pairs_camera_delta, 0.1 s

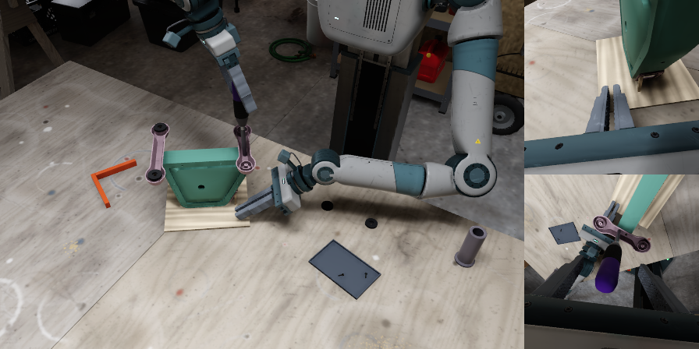R -46 -177 1078, 34 70 63, -36 -53 77, 100. L -55 99 1252, -81 46 37, -7 -70 71, 8. Base. Camera 976, 0 -72 -70

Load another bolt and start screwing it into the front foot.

R: position x=+2 y=+0 z=+0 rotation rx=+4.0 ry=+12.0 rz=-3.7 | L: position x=+0 y=+1 z=+1 grip=+1 | base forward=+0 left=+0 turn_left=+0.0
